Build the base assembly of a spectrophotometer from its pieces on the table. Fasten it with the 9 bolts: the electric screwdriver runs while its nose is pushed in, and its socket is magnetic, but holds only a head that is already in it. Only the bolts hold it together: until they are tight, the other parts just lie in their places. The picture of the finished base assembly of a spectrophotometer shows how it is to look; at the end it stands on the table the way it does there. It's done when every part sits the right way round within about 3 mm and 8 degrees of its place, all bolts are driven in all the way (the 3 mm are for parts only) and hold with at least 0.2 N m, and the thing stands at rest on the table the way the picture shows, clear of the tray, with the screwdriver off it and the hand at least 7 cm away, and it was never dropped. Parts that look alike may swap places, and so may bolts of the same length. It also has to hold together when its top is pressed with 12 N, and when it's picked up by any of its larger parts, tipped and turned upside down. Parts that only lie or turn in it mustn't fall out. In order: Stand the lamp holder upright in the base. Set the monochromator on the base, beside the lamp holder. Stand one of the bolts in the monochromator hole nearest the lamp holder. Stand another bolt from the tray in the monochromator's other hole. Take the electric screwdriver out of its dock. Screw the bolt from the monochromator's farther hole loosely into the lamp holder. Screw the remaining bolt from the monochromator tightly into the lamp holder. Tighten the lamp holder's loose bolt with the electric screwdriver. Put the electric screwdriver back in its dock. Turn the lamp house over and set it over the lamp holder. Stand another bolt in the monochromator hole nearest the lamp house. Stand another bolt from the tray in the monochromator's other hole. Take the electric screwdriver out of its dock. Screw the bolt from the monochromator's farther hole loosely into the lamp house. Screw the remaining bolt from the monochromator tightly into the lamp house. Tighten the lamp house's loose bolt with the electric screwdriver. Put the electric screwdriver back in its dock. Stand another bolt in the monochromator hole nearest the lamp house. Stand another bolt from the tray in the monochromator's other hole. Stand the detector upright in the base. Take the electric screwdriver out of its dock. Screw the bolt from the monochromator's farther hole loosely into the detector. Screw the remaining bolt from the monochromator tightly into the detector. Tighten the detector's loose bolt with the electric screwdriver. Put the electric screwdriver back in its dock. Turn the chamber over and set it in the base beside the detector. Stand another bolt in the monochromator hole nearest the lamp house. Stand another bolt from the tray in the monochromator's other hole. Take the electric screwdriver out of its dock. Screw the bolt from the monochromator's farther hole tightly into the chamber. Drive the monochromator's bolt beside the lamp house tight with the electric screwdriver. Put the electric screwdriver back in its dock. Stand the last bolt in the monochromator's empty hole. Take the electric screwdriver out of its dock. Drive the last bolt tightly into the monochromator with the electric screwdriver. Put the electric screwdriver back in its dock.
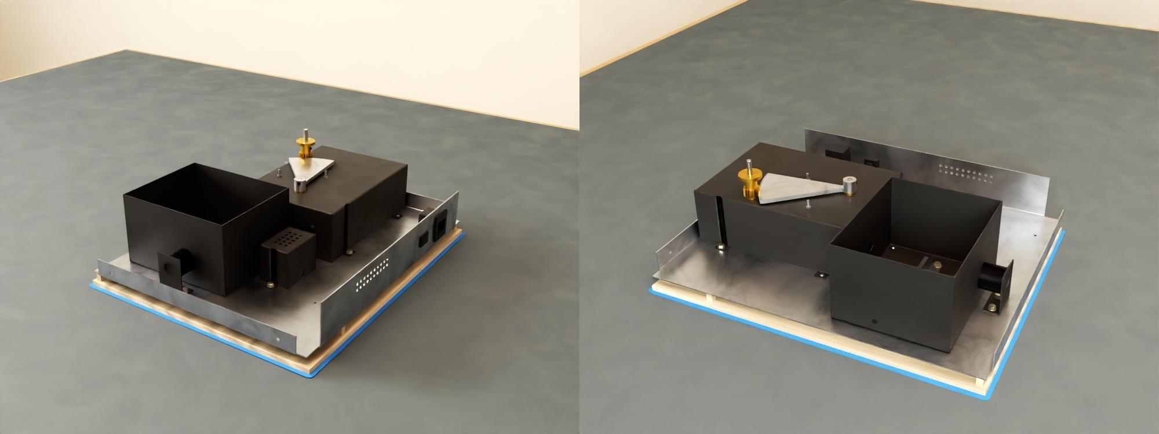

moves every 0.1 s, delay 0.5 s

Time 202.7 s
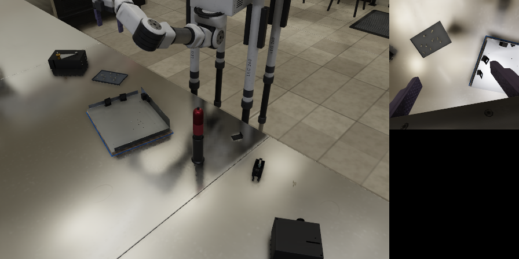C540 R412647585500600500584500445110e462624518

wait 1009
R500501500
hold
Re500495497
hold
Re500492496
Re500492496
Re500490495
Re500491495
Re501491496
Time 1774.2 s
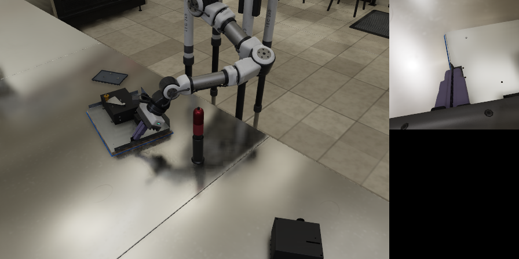C540 R446708480443579477449488585001e562655528

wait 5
R500500499
R501500499
R501500499
R501500499
R500500498
hold
R500500500
hold
hold
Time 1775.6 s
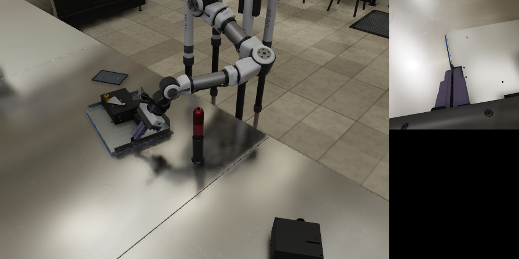C540 R446708479443579477449488585001e562654528

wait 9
R500500501
hold
hold
hold
hold
hold
hold
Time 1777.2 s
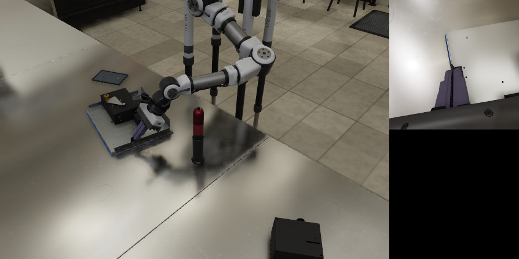C540 R446708479443579477449488585001e562654528

hold
hold
hold
hold
R500501500
R500502500
R500502500
R500500500
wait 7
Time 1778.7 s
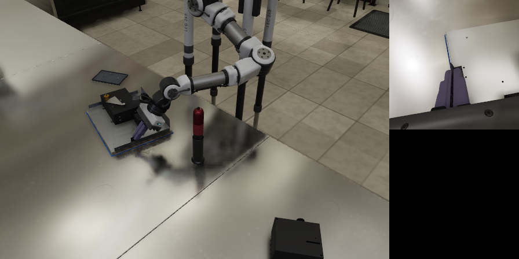C540 R446708480443579477449488585001e562655529

hold
hold
hold
hold
hold
hold
R500500500500500500514
R500500500500500500508
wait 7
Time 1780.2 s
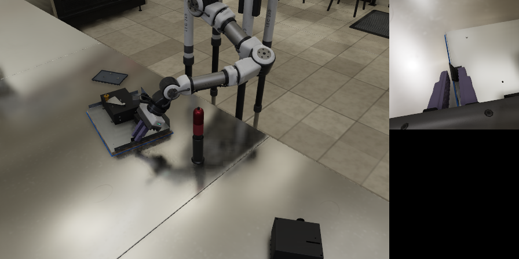C540 R446708479443579477449488585015e562655528

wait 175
R501499500
R502498500
R505494501
R509488502500500499500
R514481501501500498540
R520475499502501496540
R524471496502501493540
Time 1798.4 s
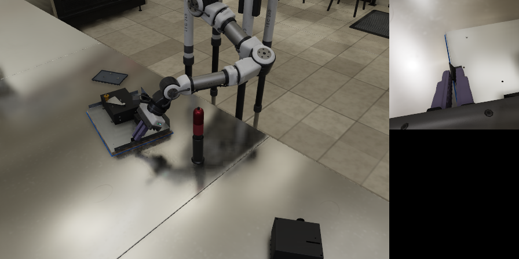C540 R446708479443579477449488585009e562655529

R527468492502501491540
R528467491503501491539
R528467491503502490500
R528467491503502490500
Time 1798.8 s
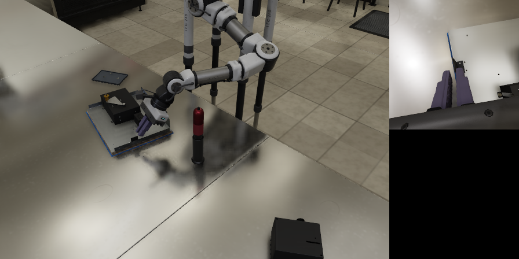C540 R450703480444580477449488585009e566651529

R528468490503502490500
R528469490503501490500
R528468489504501490500
R528467489504502490500
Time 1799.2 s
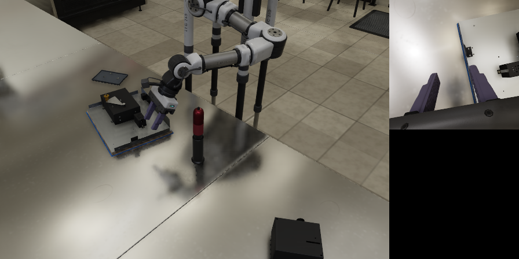C540 R463687477455587482449491586049e570637528

R528466488503502491500
R529469488503502490500
R531473488504502489500
R532481488504502488500
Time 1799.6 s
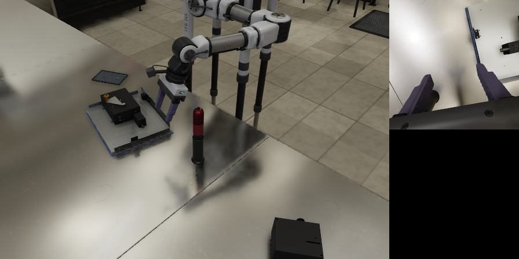C540 R475673473468594487450495587070e571622528

R534490487504502488500
R530497489504501490500
R521500492503501493500
R512502496501501495500
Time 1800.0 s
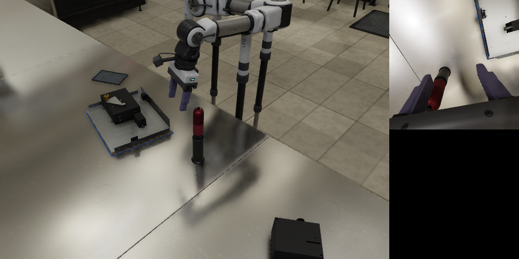C540 R488659468482598493452497588070e570610528

R505501498
hold
R500500500
hold
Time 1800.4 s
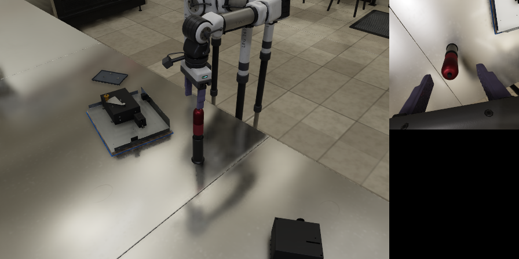C540 R502655463497600500454499589070e568602527

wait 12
R500501500
R500502500500500501500
R500507500
R500514499
R500522499
R500528500500500501500
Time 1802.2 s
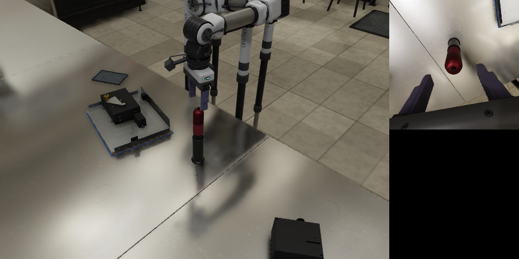C540 R504655463500600500455500589070e567602527

R500531501
R501531500
R501526500
R500520499
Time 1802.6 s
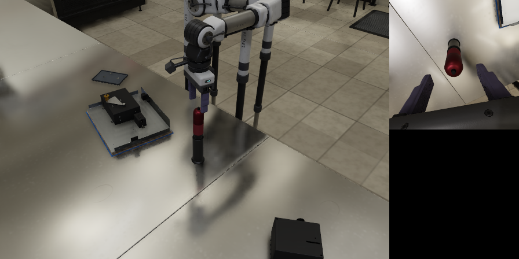C540 R504658463499600500455500589070e568603527

R500513500
R500507500
R500503500
hold
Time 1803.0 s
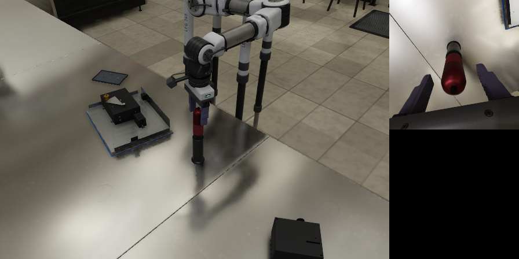C540 R504670463498600500455499589070e569610526

hold
hold
hold
hold
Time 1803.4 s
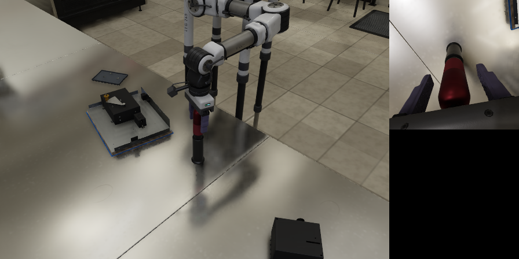C540 R504678462498600500455499589070e569613526

hold
hold
R500500500500500500460
R500500500500500500460
R500500500500500500460
hold
R500500500500500500460
R500500500500500500460
R500500500500500500465
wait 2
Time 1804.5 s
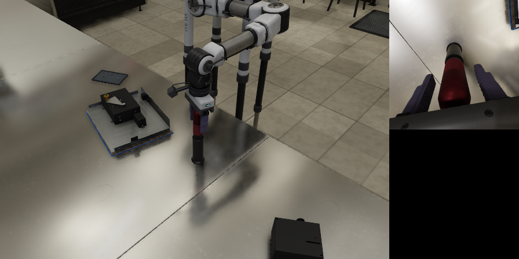C540 R504678462498600500455499589056e569613526

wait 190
R500497500
R500492500e500499500
R500481501
R500471501
R500465500
R500462499
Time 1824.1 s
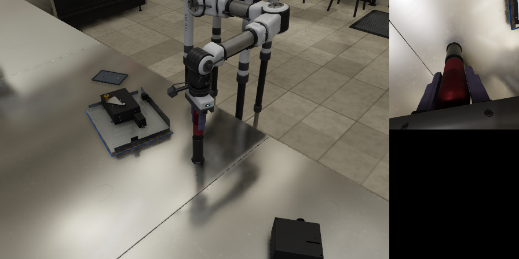C540 R504678462498600500455499589036e569613526

R500462500
R500462501
R495466503500501500500
R489471506500503499500
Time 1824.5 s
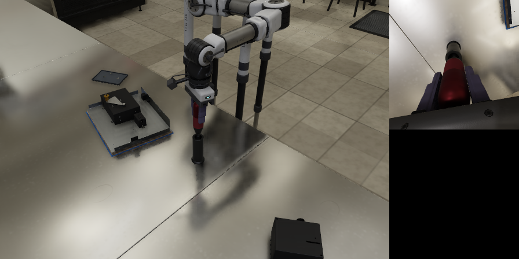C540 R504669463498600500455499589036e569610527

R481481512500505499500
R474490518500506500500
R469496522500507500500
R465499524500509500500
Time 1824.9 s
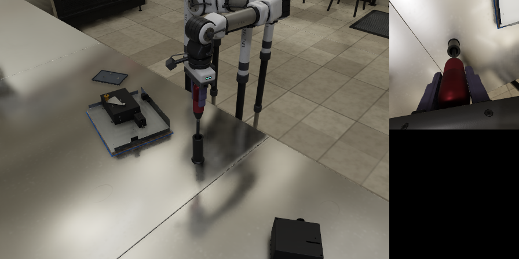C540 R504653463498600500455499589036e568602527

R463500526500509500500
R464501527500509500500
R465501527500509500500
R465500527501509500500
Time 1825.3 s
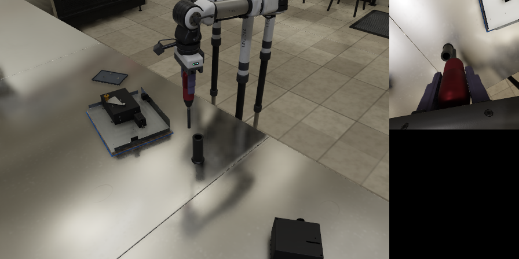C540 R494646469499600500462500592036e565597526

R465500526501509500500
R465499525500509500500
R465499525500508500500
R465499525500508500500
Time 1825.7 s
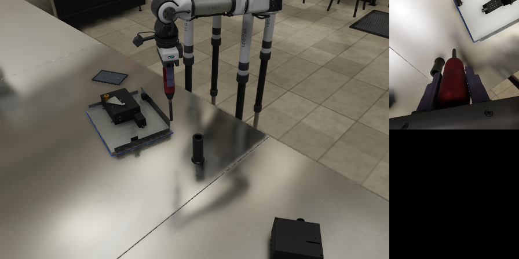C540 R478647480500600500475500597036e559596522

R465499525500509500500
R465499525500509500500
R464499525500509500500
R464499525500509500500
